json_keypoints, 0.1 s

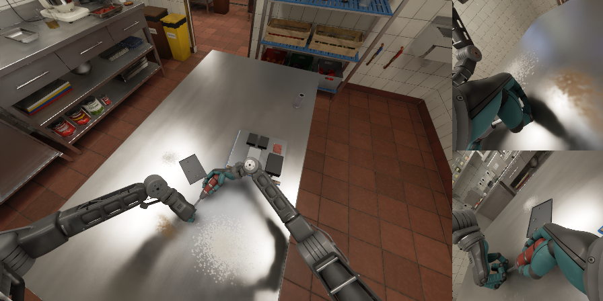R 438 81 809, -73 61 -30, 68 63 -37, 27, tips 15 24 124, 24 65 125, 6 66 125, -10 43 55. L 341 163 759, 10 -11 -99, 66 75 -2, 0, tips 17 -40 106, 19 -52 108, 6 -45 63, -11 -43 56. Base. Head 0 58. Camera 228 0 1477, 52 0 -85, 0 -100 0
{"right": {"points": [525.4, 8.0, 845.0, 421.7, 66.6, 817.3, 453.7, 96.3, 800.1], "thumb": [15.0, 23.8, 124.2], "index": [23.9, 65.2, 125.2], "middle": [6.0, 66.3, 125.2], "ring": [-10.1, 42.9, 55.4]}, "left": {"points": [329.3, 175.6, 878.0, 347.3, 170.1, 759.1, 334.1, 155.1, 759.5], "thumb": [17.4, -39.6, 106.1], "index": [19.1, -52.0, 107.7], "middle": [6.0, -45.1, 62.6], "ring": [-10.7, -43.4, 55.9]}, "base": [0.0, 0.0, 0.000], "head": [0.001, 1.019]}

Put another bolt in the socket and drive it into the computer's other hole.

{"right": {"points": [522.0, 11.0, 845.6, 423.3, 74.3, 815.3, 445.4, 94.7, 803.4], "thumb": [18.4, 53.9, 114.1], "index": [20.9, 50.6, 120.3], "middle": [5.2, 51.0, 119.0], "ring": [-10.1, 42.6, 55.6]}, "left": {"points": [329.4, 175.7, 878.8, 347.4, 170.1, 759.9, 334.2, 155.1, 760.2], "thumb": [17.5, -45.3, 103.1], "index": [20.1, -46.0, 103.7], "middle": [6.4, -44.6, 63.0], "ring": [-10.7, -43.5, 55.8]}}
